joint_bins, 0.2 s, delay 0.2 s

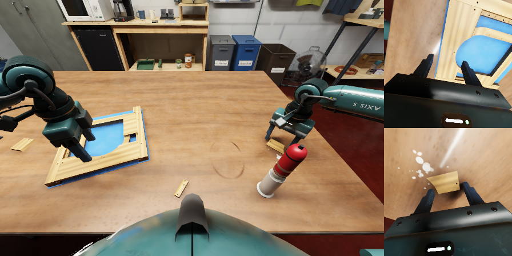R joints 97 61 -107 99 -88 79 -98, 463 -325 16, 0 1 -100, 70 72 0, 70. L joints 81 71 -71 123 -87 100 -19, 367 298 102, 1 1 -100, 94 34 1, 68. Torso joints 253. Base. Head 0 44. Camera 111 0 425, 72 0 -69, 0 -100 0

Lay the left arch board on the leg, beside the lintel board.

128 128 128 128 128 128 128 149 128 128 128 128 128 128 128 158 128 128 128 128 128 128
